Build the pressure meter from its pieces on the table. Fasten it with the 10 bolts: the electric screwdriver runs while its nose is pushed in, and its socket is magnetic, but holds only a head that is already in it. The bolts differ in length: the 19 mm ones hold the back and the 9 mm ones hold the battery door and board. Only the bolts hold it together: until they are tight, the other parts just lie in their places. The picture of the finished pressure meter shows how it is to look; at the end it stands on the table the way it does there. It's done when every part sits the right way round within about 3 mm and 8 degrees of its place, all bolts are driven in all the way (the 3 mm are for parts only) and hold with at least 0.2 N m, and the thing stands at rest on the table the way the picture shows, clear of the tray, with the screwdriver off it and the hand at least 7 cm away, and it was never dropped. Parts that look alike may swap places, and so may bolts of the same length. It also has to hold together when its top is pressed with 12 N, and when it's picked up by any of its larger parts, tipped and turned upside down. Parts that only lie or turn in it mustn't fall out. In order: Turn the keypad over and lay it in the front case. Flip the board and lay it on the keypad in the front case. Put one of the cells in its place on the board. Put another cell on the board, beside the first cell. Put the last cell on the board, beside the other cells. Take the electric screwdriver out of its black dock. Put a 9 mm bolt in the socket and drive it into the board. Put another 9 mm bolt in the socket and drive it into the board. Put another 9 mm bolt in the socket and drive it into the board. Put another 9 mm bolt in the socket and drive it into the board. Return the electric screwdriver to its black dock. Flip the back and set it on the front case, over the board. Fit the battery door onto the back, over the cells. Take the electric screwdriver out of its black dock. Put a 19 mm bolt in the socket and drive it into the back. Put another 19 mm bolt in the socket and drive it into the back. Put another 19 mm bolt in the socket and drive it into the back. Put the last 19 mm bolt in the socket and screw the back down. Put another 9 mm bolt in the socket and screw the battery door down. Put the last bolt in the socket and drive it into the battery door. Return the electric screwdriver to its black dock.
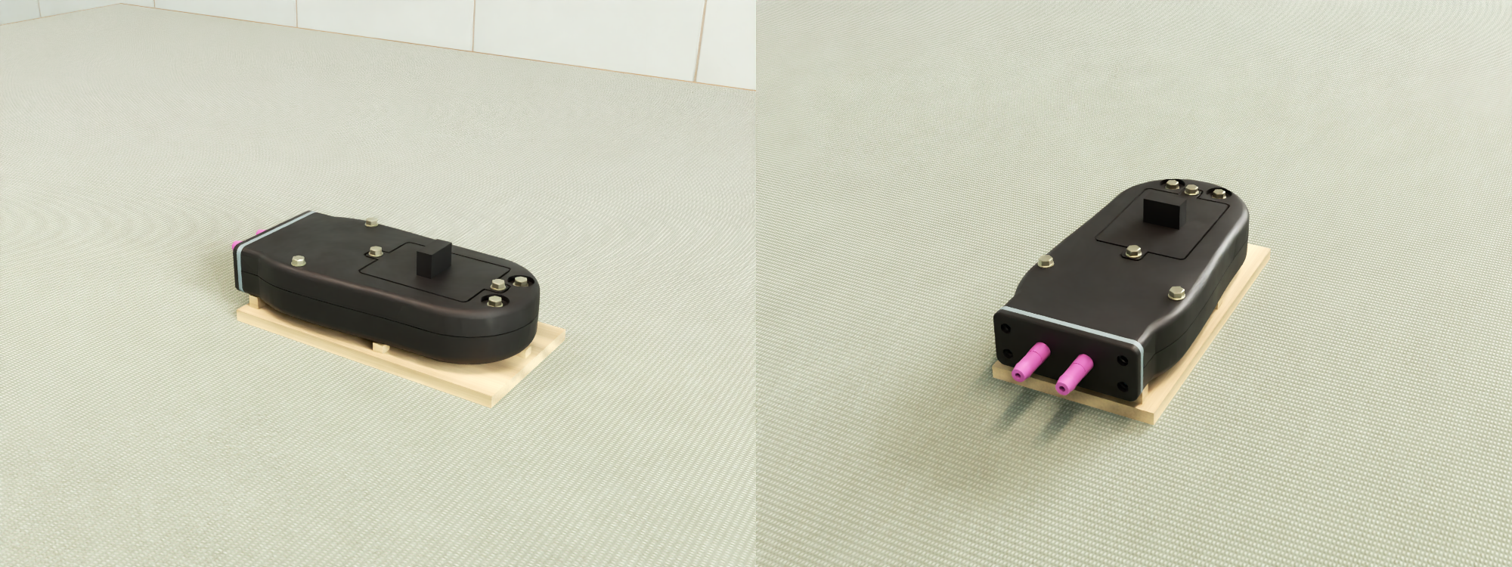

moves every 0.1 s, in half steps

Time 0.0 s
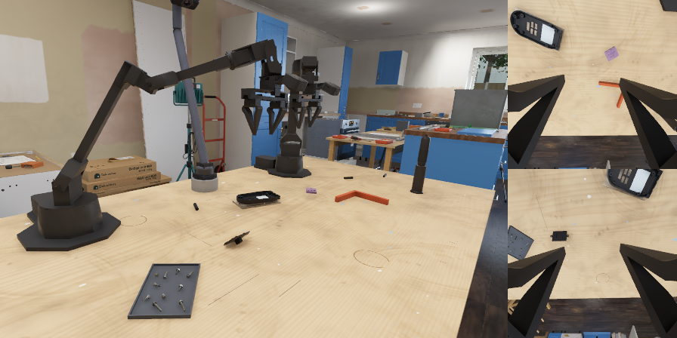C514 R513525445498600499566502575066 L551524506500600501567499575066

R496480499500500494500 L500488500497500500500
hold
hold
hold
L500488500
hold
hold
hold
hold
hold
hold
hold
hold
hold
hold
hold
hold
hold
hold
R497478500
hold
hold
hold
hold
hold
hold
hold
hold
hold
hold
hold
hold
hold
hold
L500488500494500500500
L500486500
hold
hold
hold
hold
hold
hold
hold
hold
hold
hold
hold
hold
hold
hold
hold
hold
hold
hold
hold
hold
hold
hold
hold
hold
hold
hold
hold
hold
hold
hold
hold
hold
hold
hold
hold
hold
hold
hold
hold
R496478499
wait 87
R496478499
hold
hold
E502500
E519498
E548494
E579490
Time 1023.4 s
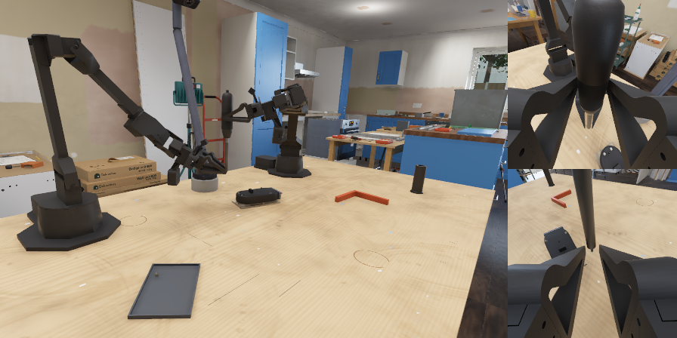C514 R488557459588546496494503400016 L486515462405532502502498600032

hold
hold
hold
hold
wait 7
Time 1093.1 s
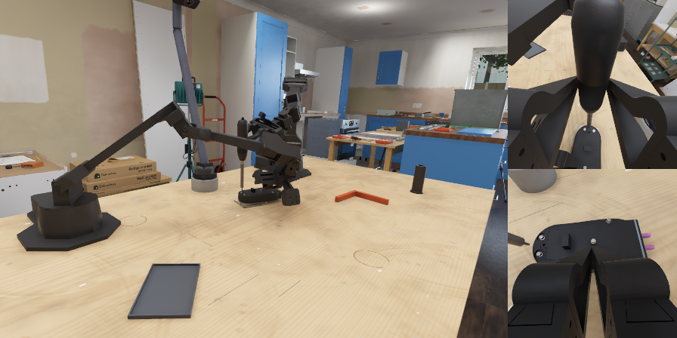C514 R518574484467566567589499545000 L498534470422542454444485582032

hold
hold
hold
hold
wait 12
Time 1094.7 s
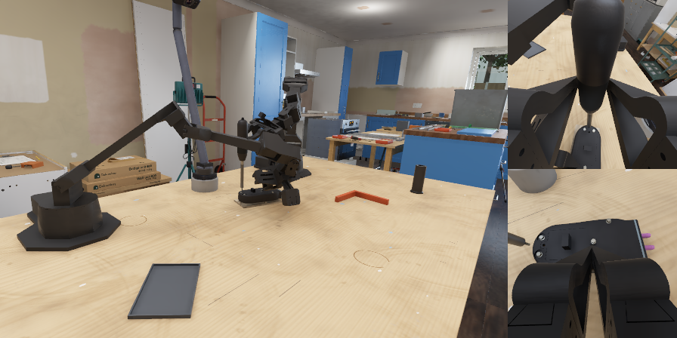C514 R518574484467566567589499545000 L498535470422542454444485582032

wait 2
L500474503496498504500
L505460512491498505500
L510454518490500504500
L514452519
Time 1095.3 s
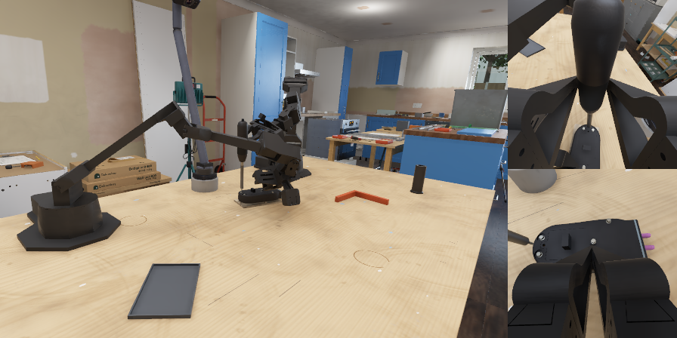C514 R518574484467566567589499545000 L498536471422543455444484581032

L516448518487498504500
L511450515
L505464509
L500480503493498504500
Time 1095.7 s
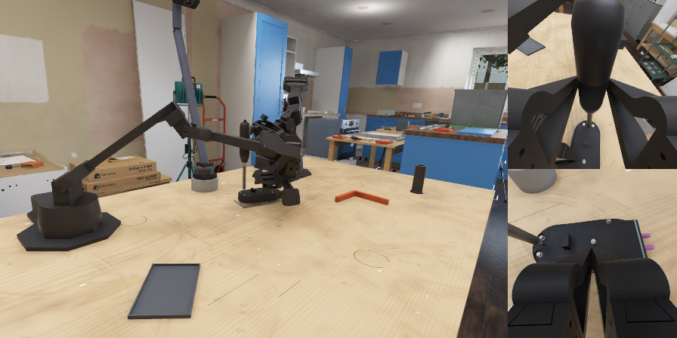C514 R518574484467566567589499545000 L499536472422542454444485582032

L497488500496498504500
L497492500498498504500
L497494500
L497498500
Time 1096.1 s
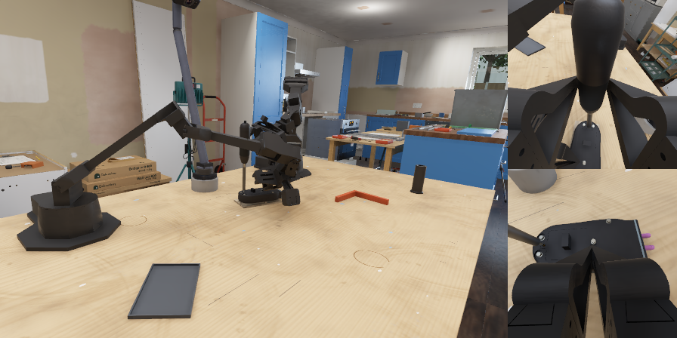C514 R518574484467566567589499545000 L499537472422541454444485582032

L497492497
L498484491496498501500
L498480491493500501500
L498480489
